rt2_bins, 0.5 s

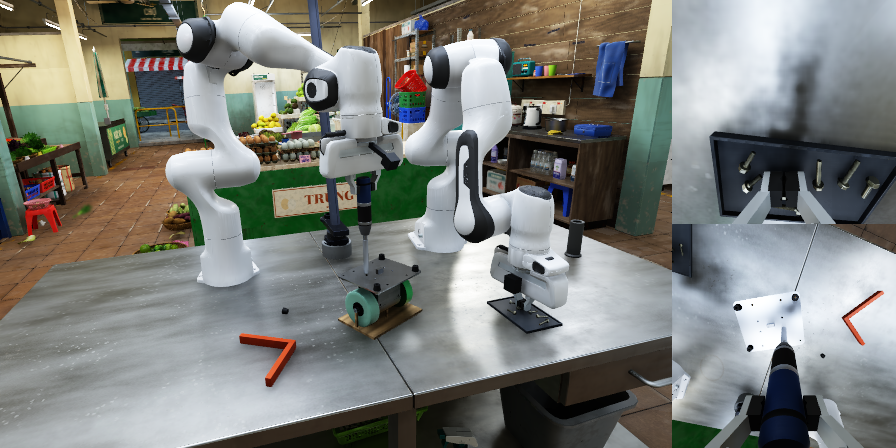R 433 -39 329, 0 1 -100, 31 -95 0, 31. L 517 333 17, 0 -1 -100, 99 16 0, 3. Camera 1300 -319 541, -92 23 -31, 25 97 -5

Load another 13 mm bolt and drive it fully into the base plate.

0 128 128 124 128 128 128 255 128 128 130 128 128 128 254
